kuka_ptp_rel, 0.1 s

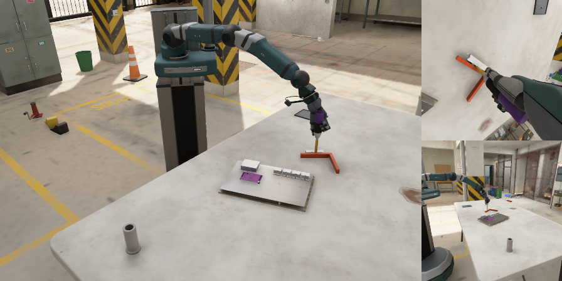R joints -52 78 42 22 -109, 588 613 143, 85 16 -51, -49 60 -63, 0, tips 72 92 78, 22 51 85, 5 42 72. Torso joints 716. Base. Camera 1847 144 815, -88 1 -48, 3 100 -4

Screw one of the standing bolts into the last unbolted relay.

PTP_REL {A1 -0.10, A2 0.36, A3 -0.81, A4 0.44, A5 0.08}
